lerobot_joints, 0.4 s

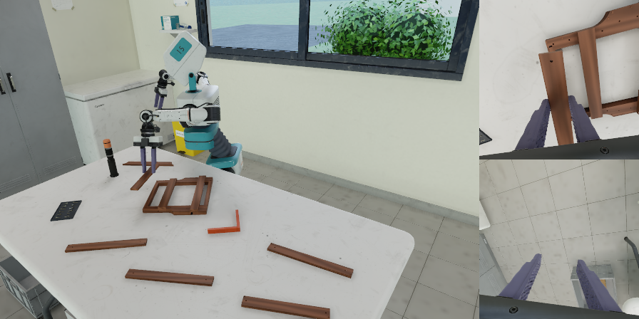R joints 112 72 -92 117 91 -90 6, 457 -330 145, 34 0 -94, -60 77 -22, 66. L joints 67 138 -61 124 93 -88 81, 146 613 130, 0 32 -95, -100 -1 -1, 35. Torso joints 204. Base. Camera -531 1982 875, 15 -89 -44, -99 -15 -4
{"right_j1.pos": 112.3, "right_j2.pos": 71.5, "right_j3.pos": -92.1, "right_j4.pos": 117.2, "right_j5.pos": 90.7, "right_j6.pos": -89.9, "right_j7.pos": 5.6, "right_grip.pos": 52, "left_j1.pos": 66.5, "left_j2.pos": 138.1, "left_j3.pos": -61.0, "left_j4.pos": 123.9, "left_j5.pos": 92.9, "left_j6.pos": -87.5, "left_j7.pos": 81.4, "left_grip.pos": 27, "t1.pos": 204.3, "forward.pos": 0.0, "left.pos": 0.0, "turn_left.pos": 0.0}

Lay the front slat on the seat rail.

{"right_j1.pos": 112.3, "right_j2.pos": 71.5, "right_j3.pos": -92.1, "right_j4.pos": 117.3, "right_j5.pos": 90.6, "right_j6.pos": -89.9, "right_j7.pos": 5.7, "right_grip.pos": 52, "left_j1.pos": 67.5, "left_j2.pos": 138.7, "left_j3.pos": -70.5, "left_j4.pos": 124.8, "left_j5.pos": 91.1, "left_j6.pos": -82.4, "left_j7.pos": 86.9, "left_grip.pos": 16, "t1.pos": 204.3, "forward.pos": 0.0, "left.pos": 0.0, "turn_left.pos": 0.0}
